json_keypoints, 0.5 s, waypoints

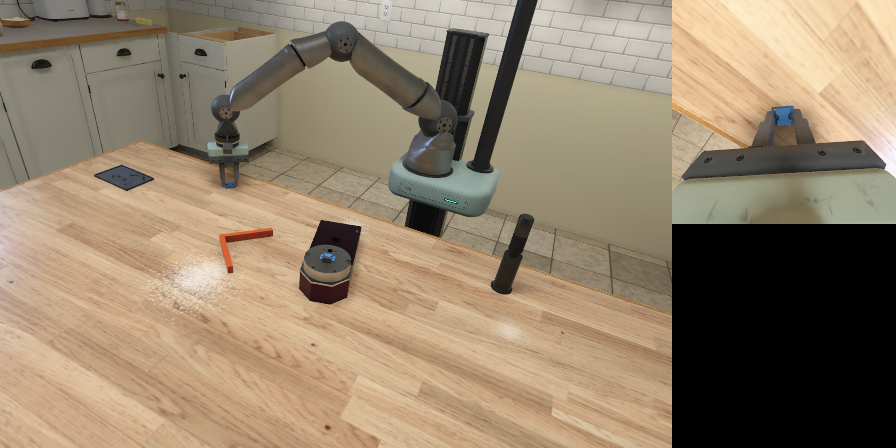R 441 -489 17, 1 0 -100, 72 -70 1, 26. Base. Camera 1333 289 617, -77 -36 -53, -46 88 8
{"arm": {"points": [440.4, -488.8, 136.9, 424.6, -472.9, 16.8, 457.6, -505.1, 17.0]}, "base": [0.0, 0.0, 0.000]}

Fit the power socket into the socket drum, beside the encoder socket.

{"arm": {"points": [441.2, -489.4, 145.9, 431.3, -479.1, 25.9, 452.7, -500.0, 26.0]}, "base": [0.0, -0.1, 0.000]}
